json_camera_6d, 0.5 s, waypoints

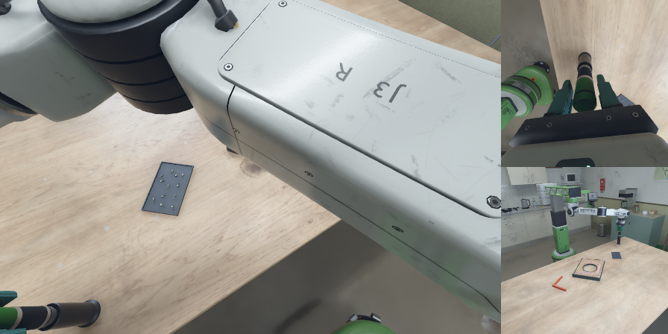R -333 206 299, 1 51 86, -64 -66 40, 46. Base. Head -31 59. Camera 549, 0 -51 -86
{"arm": {"position": [-0.333, 0.206, 0.299], "rotation": [-0.770, 0.550, -0.323, -0.638, -0.658, 0.399], "gripper": 0.046}, "base": [0.000, 0.000, 0.000], "head": [-0.546, 1.033]}

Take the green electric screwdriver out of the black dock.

{"arm": {"position": [-0.333, 0.219, 0.319], "rotation": [-0.769, 0.550, -0.325, -0.639, -0.658, 0.398], "gripper": 0.046}, "base": [0.000, 0.000, 0.000], "head": [-0.546, 1.033]}
